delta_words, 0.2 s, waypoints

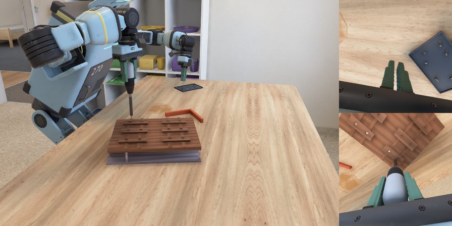R -151 281 1043, 0 100 0, -57 0 -82, 36. L 75 443 1592, -10 96 -28, 40 29 87, 7. Base. Camera 1286, 0 38 93, 100 1 0

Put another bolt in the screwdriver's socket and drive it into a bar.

R left 6 down 4 near 7 tipaway 0 close 36 L right 1 down 19 away 28 tipaway 8 cw 13 tipright 6 open 1 B500500500
